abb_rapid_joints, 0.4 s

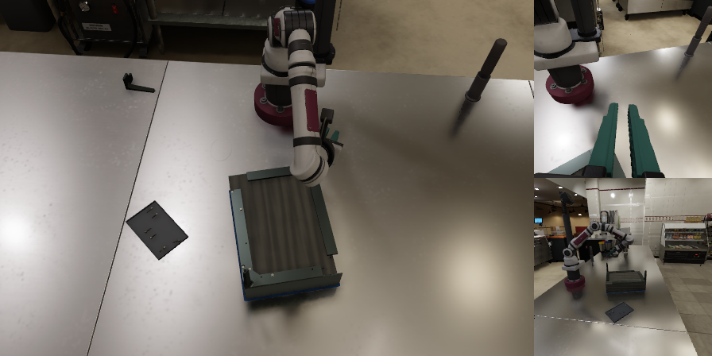R joints -9 44 74 -41 151 -35, 294 128 243, -79 22 -57, 31 95 -6, 13. Camera 981 36 1108, -54 -5 -84, -8 100 0
MoveAbsJ [-8.5,44.2,73.6,-40.6,150.6,-34.8], vmax, fine, tool0;
g_MoveTo 12.8;

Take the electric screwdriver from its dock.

MoveAbsJ [-20.9,41.5,67.3,-49.4,154.0,-36.2], vmax, fine, tool0;
